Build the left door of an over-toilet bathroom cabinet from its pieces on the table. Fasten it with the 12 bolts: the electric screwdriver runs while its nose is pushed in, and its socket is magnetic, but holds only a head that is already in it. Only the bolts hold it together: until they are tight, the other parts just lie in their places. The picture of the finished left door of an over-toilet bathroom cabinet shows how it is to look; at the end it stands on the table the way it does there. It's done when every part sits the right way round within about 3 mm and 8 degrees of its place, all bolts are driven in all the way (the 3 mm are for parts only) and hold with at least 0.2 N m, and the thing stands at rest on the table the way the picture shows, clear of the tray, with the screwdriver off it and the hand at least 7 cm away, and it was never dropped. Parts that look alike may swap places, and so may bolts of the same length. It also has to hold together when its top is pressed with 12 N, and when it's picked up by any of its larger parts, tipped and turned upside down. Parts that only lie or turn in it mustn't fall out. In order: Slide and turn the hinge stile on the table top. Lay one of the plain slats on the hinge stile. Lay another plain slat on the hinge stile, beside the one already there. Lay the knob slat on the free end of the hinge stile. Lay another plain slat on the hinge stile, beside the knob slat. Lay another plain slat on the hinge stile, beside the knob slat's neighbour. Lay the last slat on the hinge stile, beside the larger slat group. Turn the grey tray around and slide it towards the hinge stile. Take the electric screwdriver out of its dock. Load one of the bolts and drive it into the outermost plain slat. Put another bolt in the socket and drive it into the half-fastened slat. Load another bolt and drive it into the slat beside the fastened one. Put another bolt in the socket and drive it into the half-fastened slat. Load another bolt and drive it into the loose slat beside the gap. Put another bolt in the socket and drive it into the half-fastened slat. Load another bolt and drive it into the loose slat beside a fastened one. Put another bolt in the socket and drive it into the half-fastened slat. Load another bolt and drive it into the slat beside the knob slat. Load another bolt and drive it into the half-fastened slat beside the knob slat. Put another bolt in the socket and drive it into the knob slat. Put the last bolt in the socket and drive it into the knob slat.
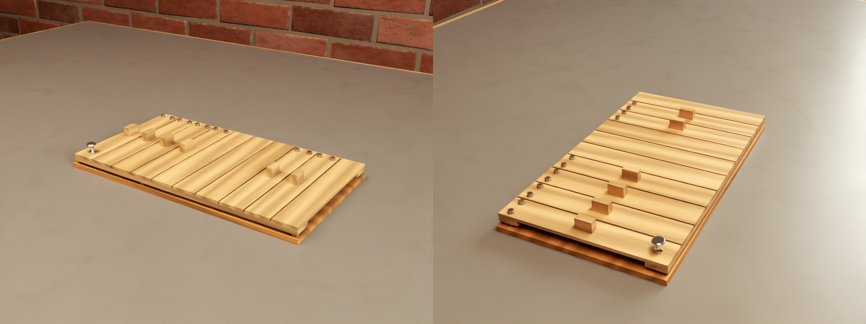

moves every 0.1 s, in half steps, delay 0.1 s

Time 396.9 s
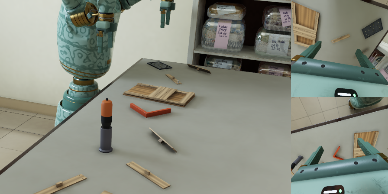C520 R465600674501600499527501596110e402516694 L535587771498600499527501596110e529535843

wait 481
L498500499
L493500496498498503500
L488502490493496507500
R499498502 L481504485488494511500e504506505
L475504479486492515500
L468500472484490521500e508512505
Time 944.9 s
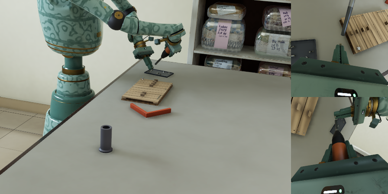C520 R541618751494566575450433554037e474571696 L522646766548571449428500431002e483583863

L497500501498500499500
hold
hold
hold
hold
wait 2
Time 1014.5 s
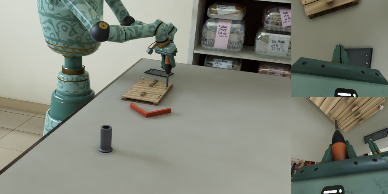C520 R543627723535588532430502571037e460579674 L537649770488594467430515569002e484595828

R498510499 L490494410471520505500
L490492412470520506500
L491492415471520505500
L489496421472518506500
R500510500 L489504433478514505500
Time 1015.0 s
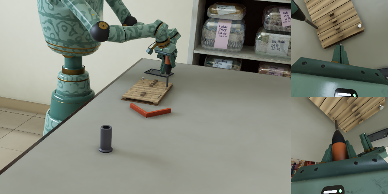C520 R543627723535588532430502571037e460579674 L534647747475581447442531575002e488592813

L493518455484510502500
L496528476490506501500
L499528490
R498510499 L502524497
L501518498
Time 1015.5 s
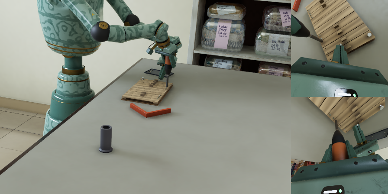C520 R543627723534588532430502571037e460579674 L532652738469574440447538575002e490589806

L498512499
L498506499
hold
R498512499
hold
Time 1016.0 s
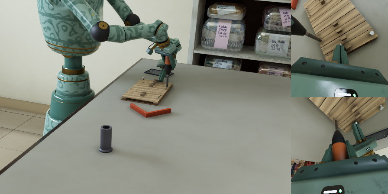C520 R543627723535588532430502571037e460579674 L532654737470574440447538575002e490588805

hold
L498504499
L498506499
hold
hold
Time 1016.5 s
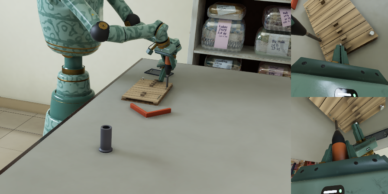C520 R543628723535588532430502571037e459580674 L532654737469574440447538575002e490588805

hold
hold
R500510500
hold
hold
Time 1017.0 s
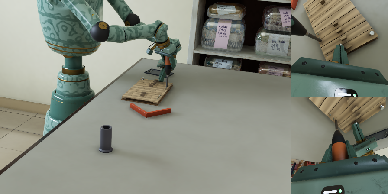C520 R543628723534588532430502571037e460580674 L532654737469574441447538575002e490588805

R498510499
hold
hold
R500512500
hold
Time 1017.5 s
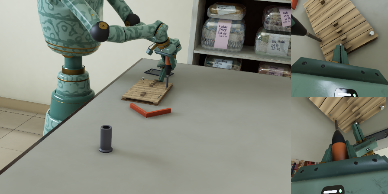C520 R543628723535588532430502571037e459580674 L532654737469574441447538575002e490588805

hold
R498510499
hold
hold
hold
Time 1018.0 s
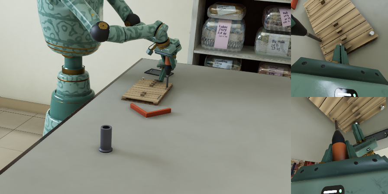C520 R543628723535588532430502571037e459580674 L532654737469574440446538575002e490588805

hold
hold
hold
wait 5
R500506500
R498498499
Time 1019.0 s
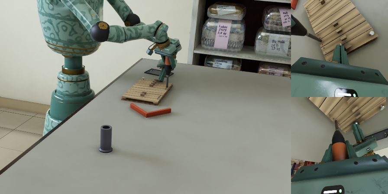C520 R543628723535588532430502571037e460580674 L532654737469574440447538575002e490588805

R498494499
R498492499
R498486499
R498480499
R498484499
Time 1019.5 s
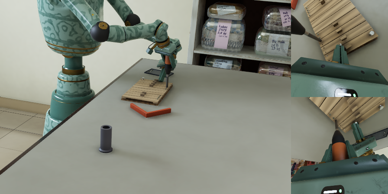C520 R543626723535588532430502571037e460579673 L532654737469574441446538575002e490588805

R500494500
hold
hold
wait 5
R497488501 L498498499
R496474502501500498500 L499488502
